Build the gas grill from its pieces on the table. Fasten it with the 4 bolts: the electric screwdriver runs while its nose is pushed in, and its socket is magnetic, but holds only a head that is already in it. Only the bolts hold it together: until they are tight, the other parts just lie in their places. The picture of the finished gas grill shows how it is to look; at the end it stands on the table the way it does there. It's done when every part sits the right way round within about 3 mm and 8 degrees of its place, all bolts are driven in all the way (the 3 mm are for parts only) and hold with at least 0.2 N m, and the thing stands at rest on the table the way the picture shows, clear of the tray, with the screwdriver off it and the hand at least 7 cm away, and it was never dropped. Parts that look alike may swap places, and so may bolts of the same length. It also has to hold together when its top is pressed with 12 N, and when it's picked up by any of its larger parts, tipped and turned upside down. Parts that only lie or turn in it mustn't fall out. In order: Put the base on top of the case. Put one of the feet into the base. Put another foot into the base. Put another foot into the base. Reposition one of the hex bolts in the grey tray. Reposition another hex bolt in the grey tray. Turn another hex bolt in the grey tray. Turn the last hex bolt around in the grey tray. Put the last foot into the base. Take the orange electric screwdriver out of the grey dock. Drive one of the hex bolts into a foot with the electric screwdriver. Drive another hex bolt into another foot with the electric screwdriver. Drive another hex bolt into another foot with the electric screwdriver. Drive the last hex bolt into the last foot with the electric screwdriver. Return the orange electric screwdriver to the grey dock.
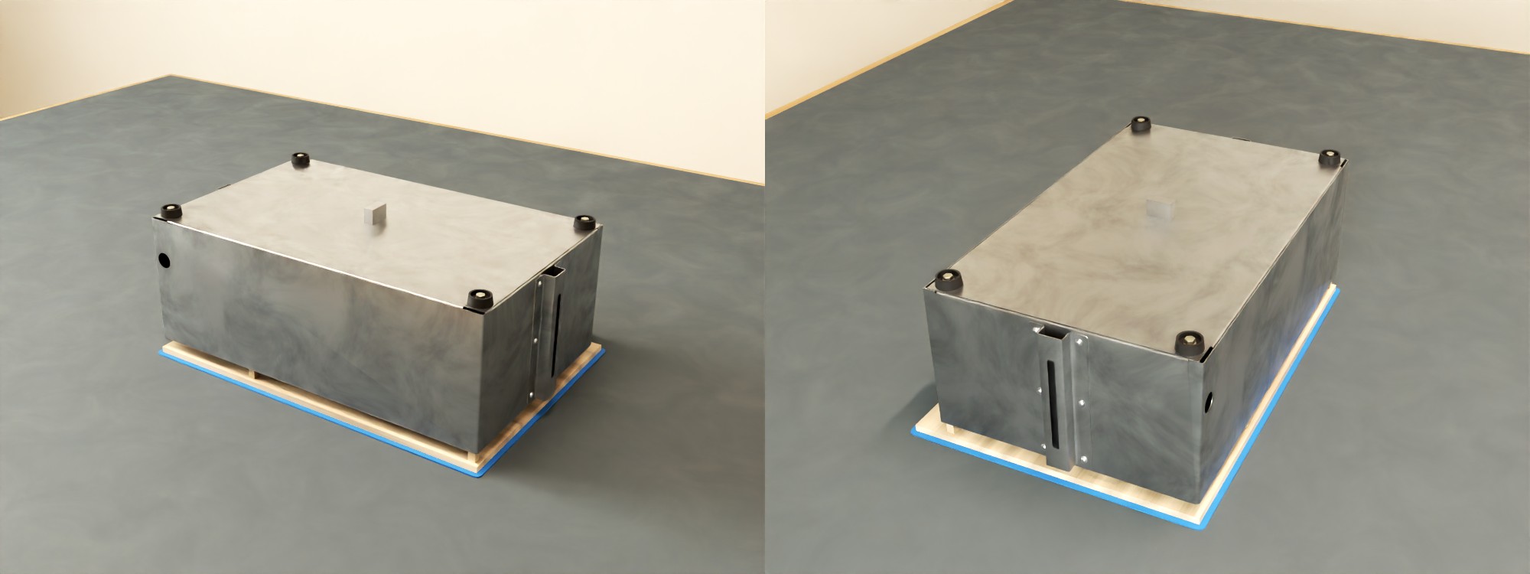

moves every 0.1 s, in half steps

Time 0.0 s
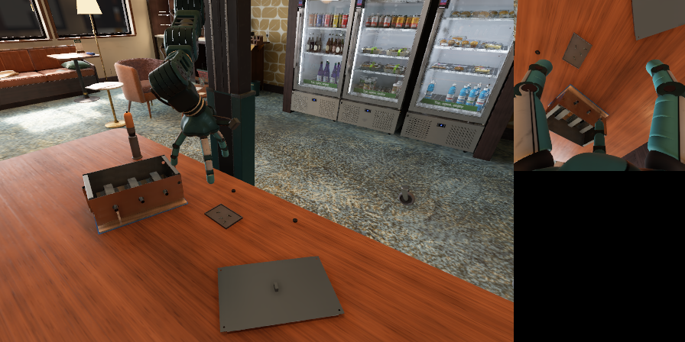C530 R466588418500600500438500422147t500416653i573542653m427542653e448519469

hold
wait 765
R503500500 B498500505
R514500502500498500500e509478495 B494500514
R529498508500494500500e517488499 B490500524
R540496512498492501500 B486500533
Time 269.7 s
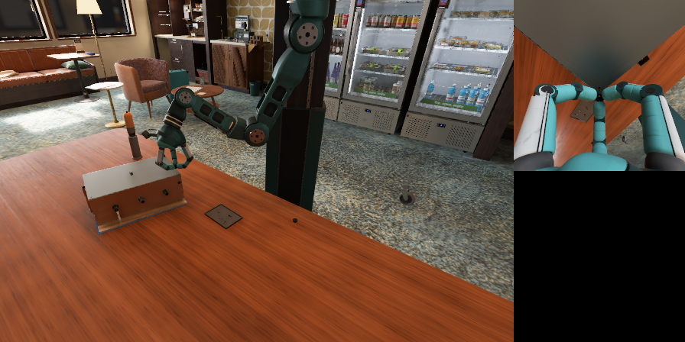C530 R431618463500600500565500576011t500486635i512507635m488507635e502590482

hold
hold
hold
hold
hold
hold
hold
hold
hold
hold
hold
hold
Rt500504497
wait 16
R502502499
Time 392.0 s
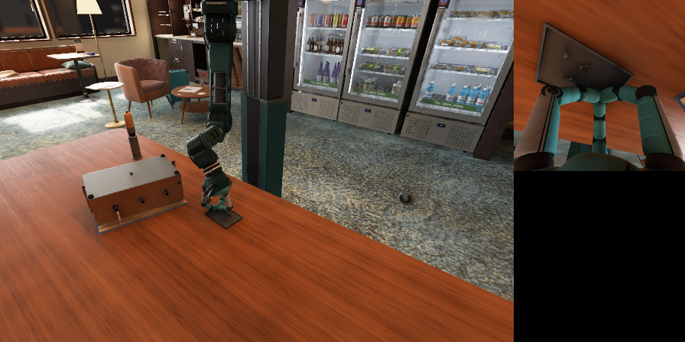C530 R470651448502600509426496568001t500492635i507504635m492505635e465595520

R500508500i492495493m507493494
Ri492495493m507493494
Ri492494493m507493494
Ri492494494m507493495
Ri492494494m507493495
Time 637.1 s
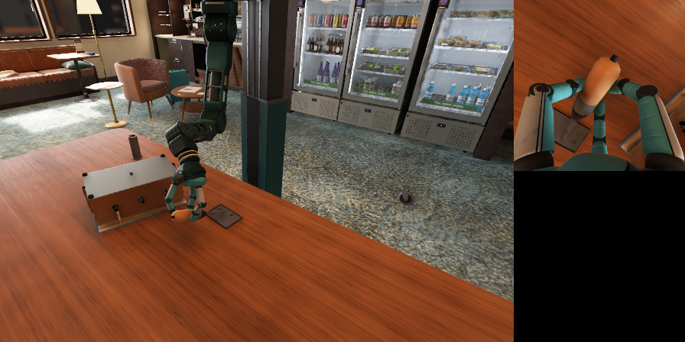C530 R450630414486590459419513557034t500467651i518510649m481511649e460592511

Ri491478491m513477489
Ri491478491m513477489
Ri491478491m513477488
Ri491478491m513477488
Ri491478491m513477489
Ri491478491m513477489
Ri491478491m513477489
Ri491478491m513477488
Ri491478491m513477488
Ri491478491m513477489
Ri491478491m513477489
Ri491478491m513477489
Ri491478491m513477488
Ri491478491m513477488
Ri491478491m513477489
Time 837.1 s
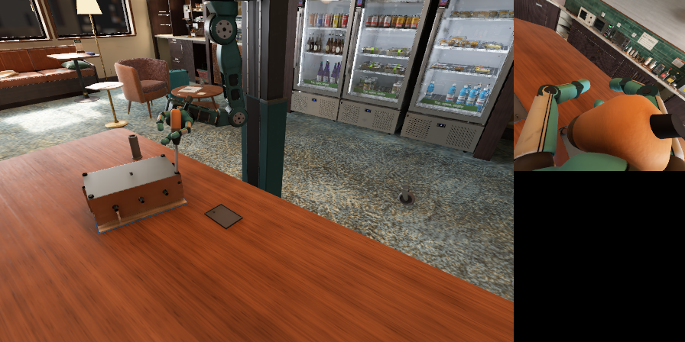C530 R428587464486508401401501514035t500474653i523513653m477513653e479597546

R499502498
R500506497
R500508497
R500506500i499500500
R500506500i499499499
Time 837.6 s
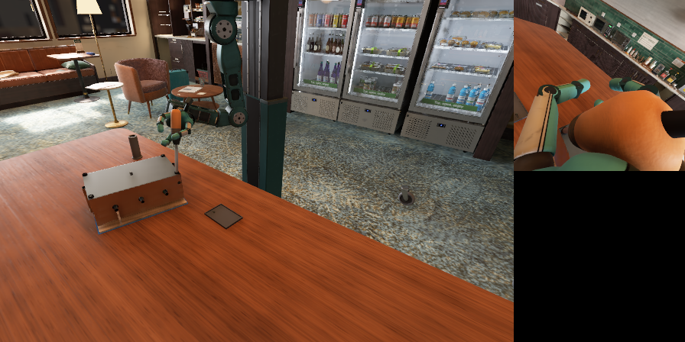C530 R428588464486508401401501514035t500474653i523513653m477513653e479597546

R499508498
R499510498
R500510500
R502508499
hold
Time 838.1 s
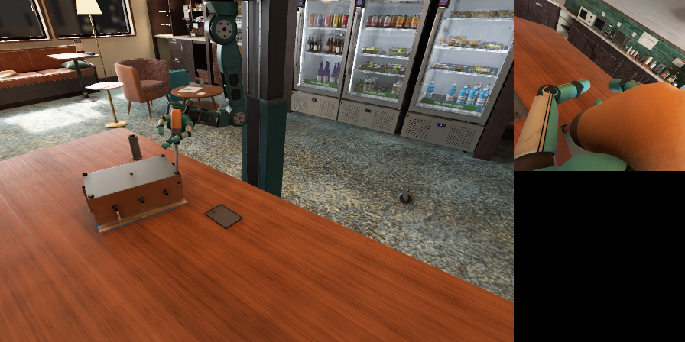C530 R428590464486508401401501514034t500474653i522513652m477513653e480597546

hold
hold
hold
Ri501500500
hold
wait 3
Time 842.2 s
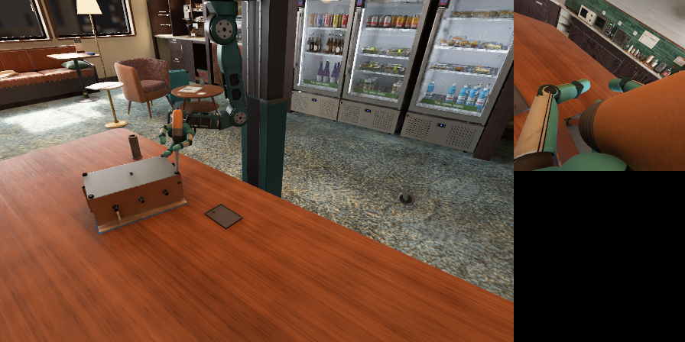C530 R428598464486508401401501514035t500474653i522513652m477513653e481596546

hold
hold
R500504500
R500508500
R500510497i501500500
R500510497
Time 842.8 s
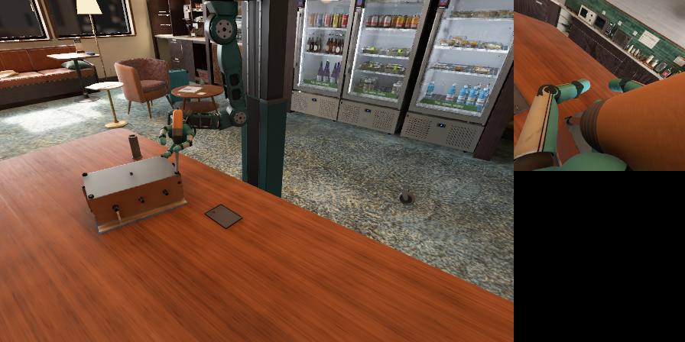C530 R428599464486508401401501514035t500474653i522513652m477513653e481596546

R500510497
R499508498
R500508500
R500510500
R500508497
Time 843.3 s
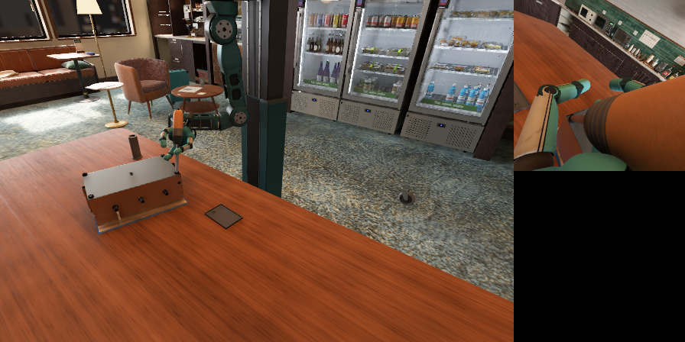C530 R428602464486508401401501514035t500474653i523513652m477513653e481596546

hold
Ri499500500
hold
hold
hold
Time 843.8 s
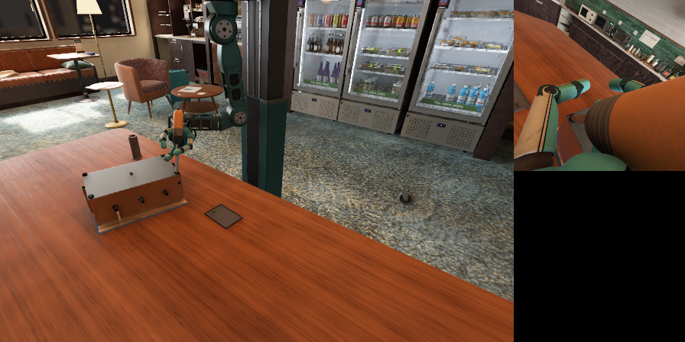C530 R428602464486508401401501514035t500474653i523513652m477513653e481596546

hold
hold
hold
hold
hold
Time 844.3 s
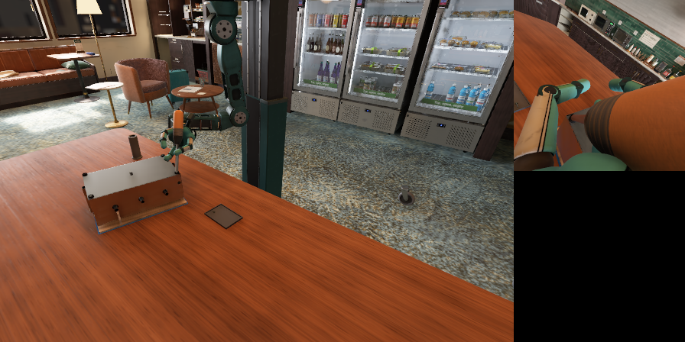C530 R428602464486508401401501514035t500474653i522513652m477513653e481596546

hold
hold
hold
hold
hold
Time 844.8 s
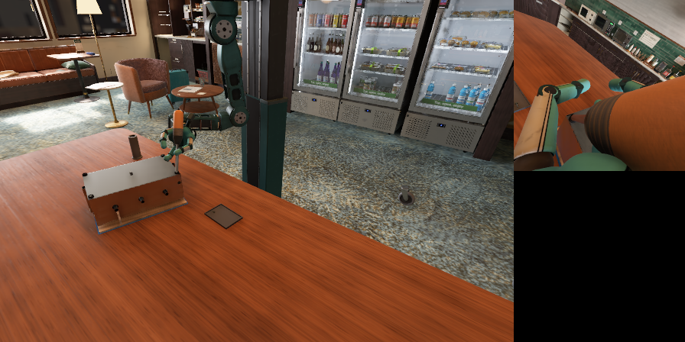C530 R428602464486508401401501514035t500474653i522513652m477513653e481596546

hold
hold
hold
hold
hold
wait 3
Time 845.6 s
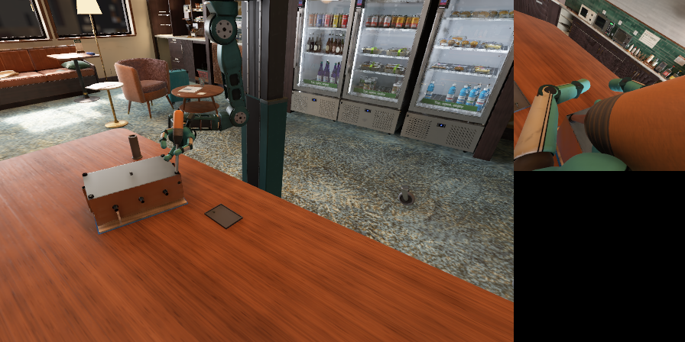C530 R428602464486508401401501514035t500474653i522513652m477513653e481596546

hold
hold
hold
Ri500500501
hold
hold
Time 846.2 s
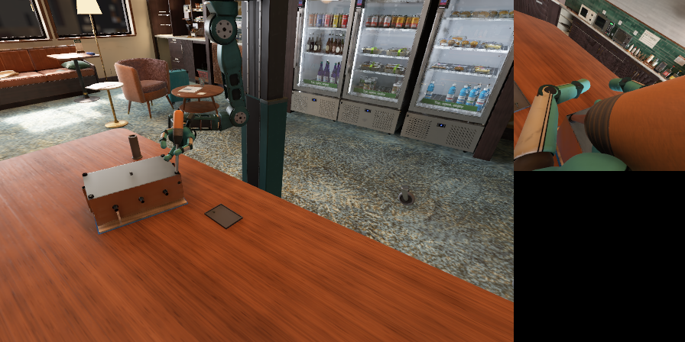C530 R428602464486508401401501514035t500474653i523513653m477513653e481596546

hold
hold
hold
Ri499499499
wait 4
Ri501500500
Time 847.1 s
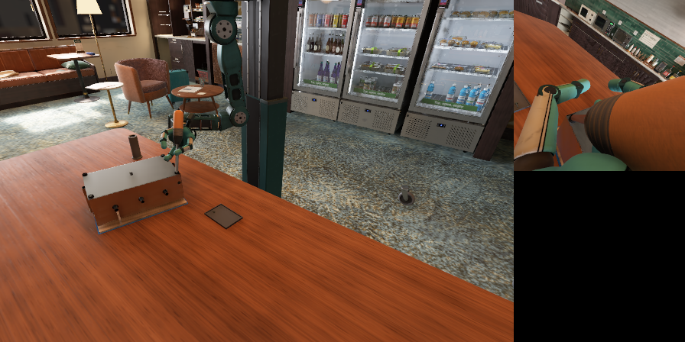C530 R428602464486508401401501514034t500474653i521512652m477513653e481596546

hold
hold
hold
hold
hold
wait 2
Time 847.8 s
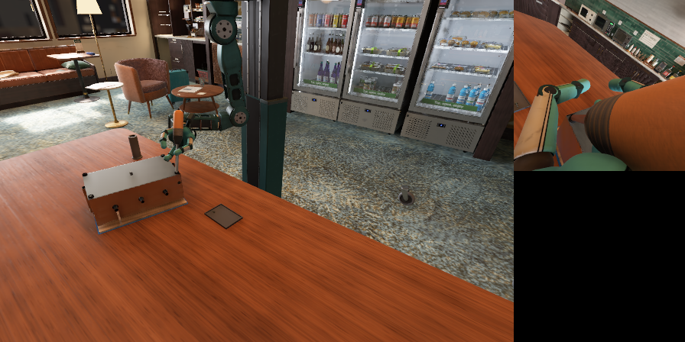C530 R428602464486508401401501514035t500474653i522513652m477513653e481596546

hold
hold
Ri501500500
hold
hold
hold
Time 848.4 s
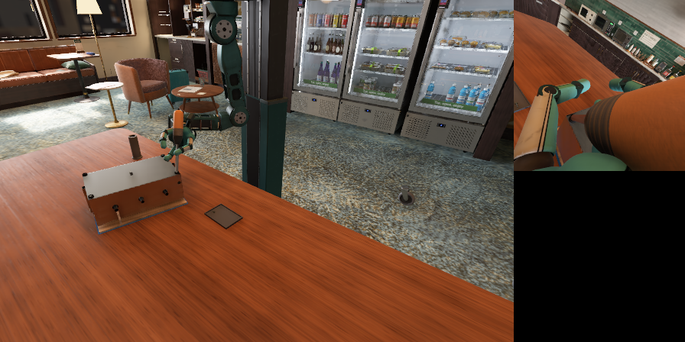C530 R428602464486508401401501514035t500474653i523513653m477513653e481596546

hold
hold
hold
hold
hold
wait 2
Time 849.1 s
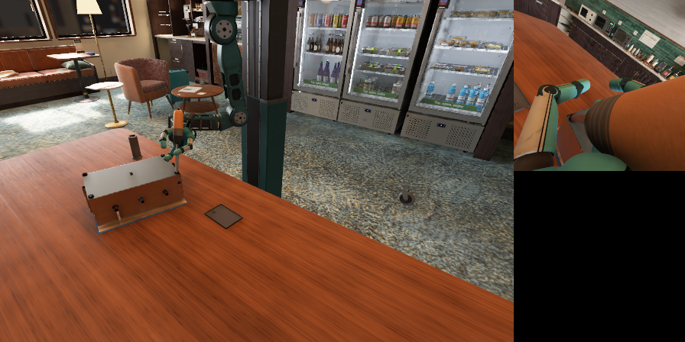C530 R428602464486508401401501514035t500474653i523513653m477513653e481596546

hold
Ri499500500
hold
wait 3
Ri500500499
hold
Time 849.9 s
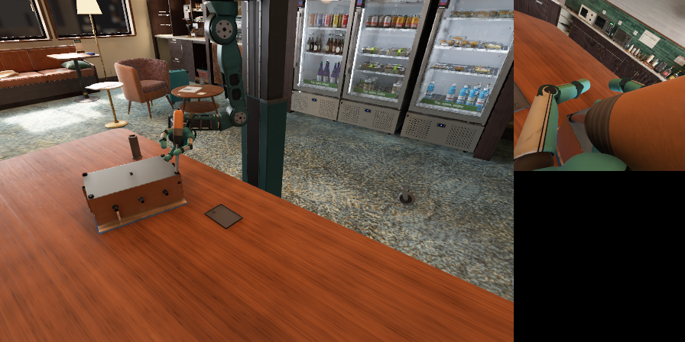C530 R428602464486508401401501514035t500474653i522513652m477513653e481596546

hold
hold
hold
Ri500500501
hold
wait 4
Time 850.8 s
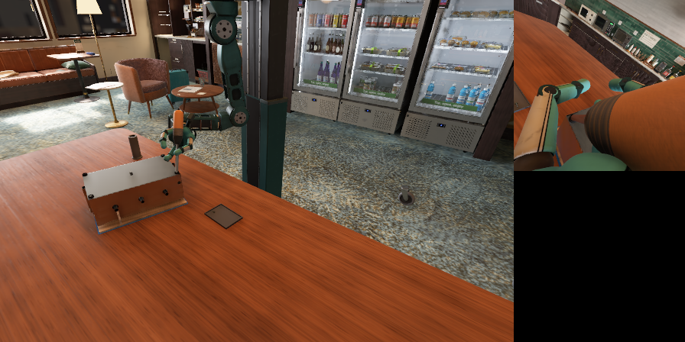C530 R428602464486508401401501514035t500474653i522513653m477513653e481596546

hold
hold
hold
hold
hold
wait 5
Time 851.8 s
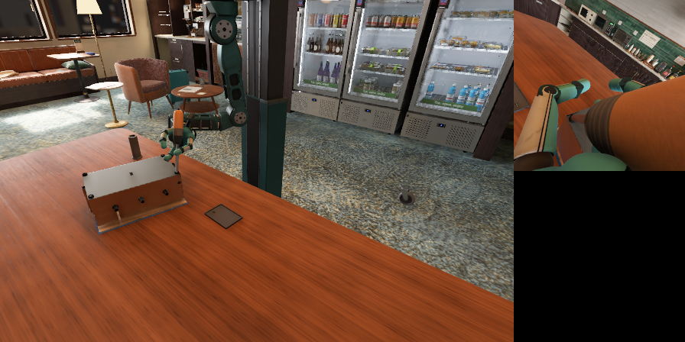C530 R428602464486508401401501514035t500474653i522513653m477513653e481596546

hold
hold
hold
hold
hold
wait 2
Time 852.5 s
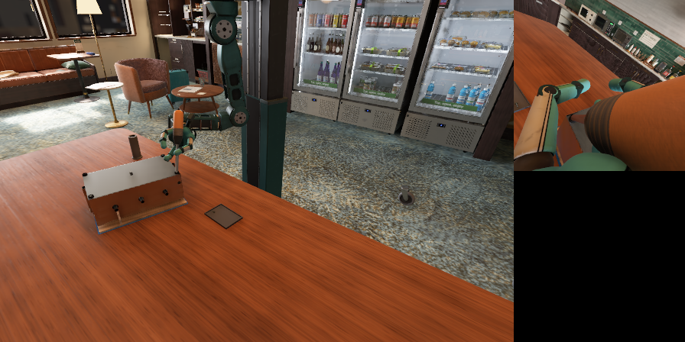C530 R428602464486508401401501514035t500474653i522513653m477513653e481596546

hold
hold
hold
hold
hold
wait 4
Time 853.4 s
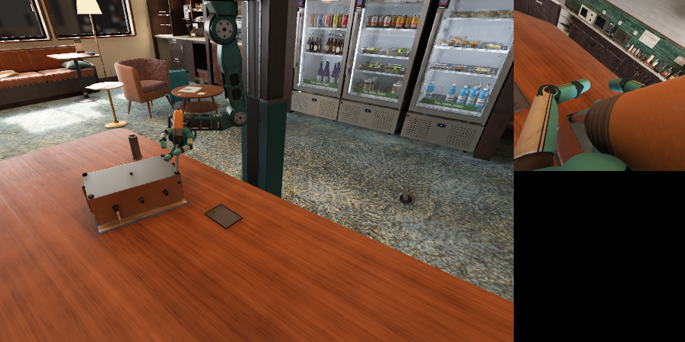C530 R428602464486508401401501514035t500474653i522513653m477513653e481596546

hold
hold
hold
hold
hold
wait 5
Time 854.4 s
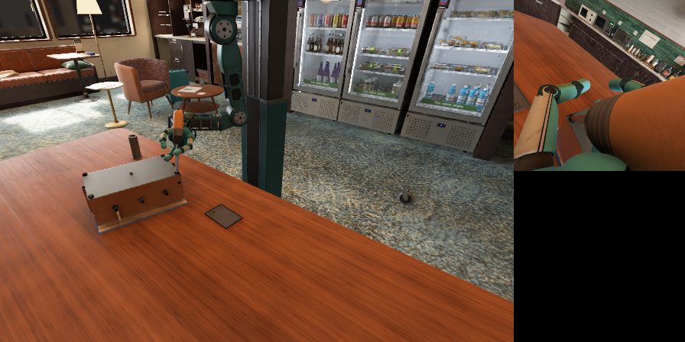C530 R428602464486508401401501514035t500474653i522513653m477513653e481596546

hold
hold
hold
hold
hold
hold
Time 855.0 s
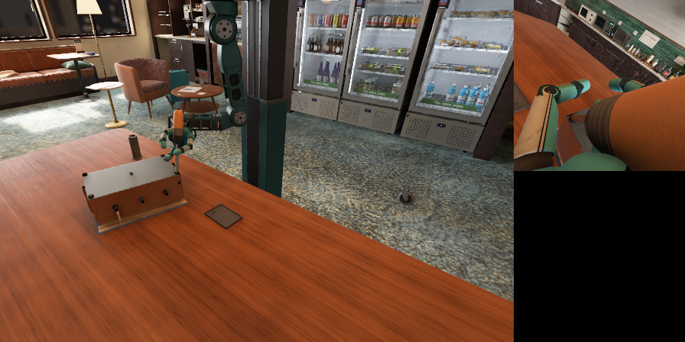C530 R428602464486508401401501514035t500474653i522513653m477513653e481596546

hold
hold
hold
hold
hold
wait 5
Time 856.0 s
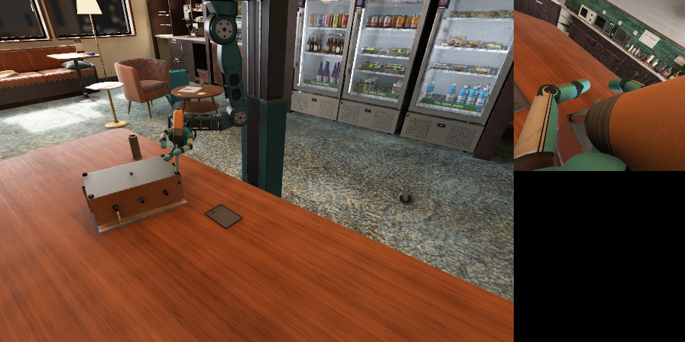C530 R428602464486508401401501514035t500474653i522513653m477513653e481596546

hold
hold
hold
hold
hold
hold
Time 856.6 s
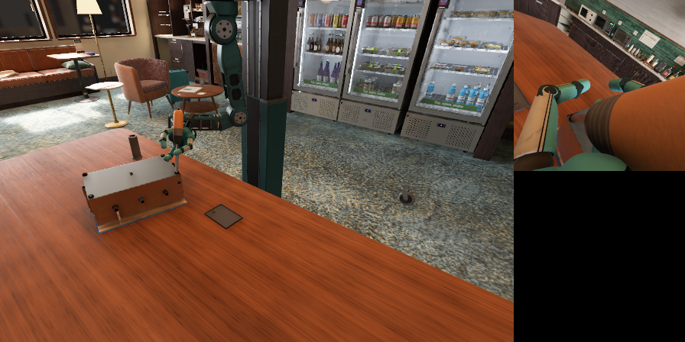C530 R428602464486508401401501514035t500474653i522513653m477513653e481596546

hold
hold
Ri500500499
hold
hold
hold
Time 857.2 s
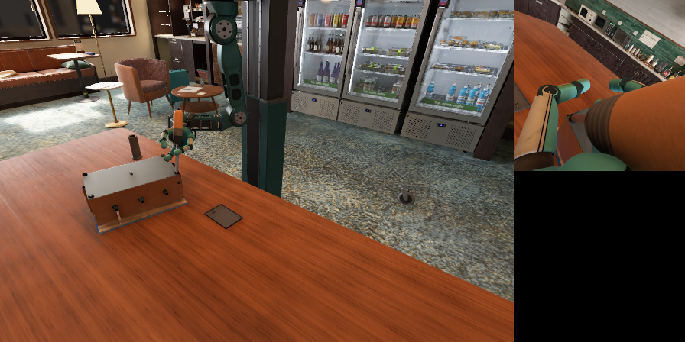C530 R428602464486508401401501514035t500474653i522513652m477513653e481596546

R501496494
R501492489i500500501
R500490487
R500492487
R500492487
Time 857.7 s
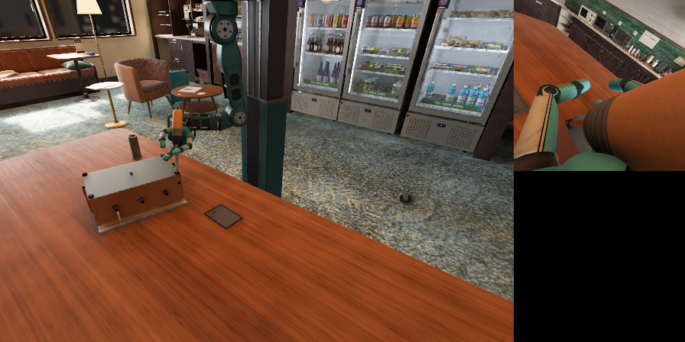C530 R428600461486508401401501514035t500474653i522513652m477513653e480597547

R500492487
R500492487
R500492487
R500490487
R498490488
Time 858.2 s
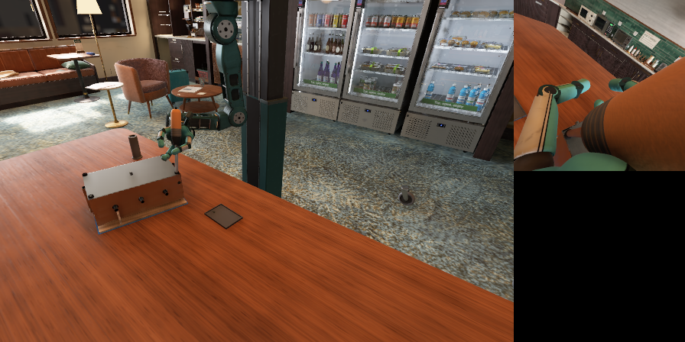C530 R429598458486508401401501514035t500474653i522513653m477513653e478597547

R498490488
R498490488
R500492490
R500494490
R501496494
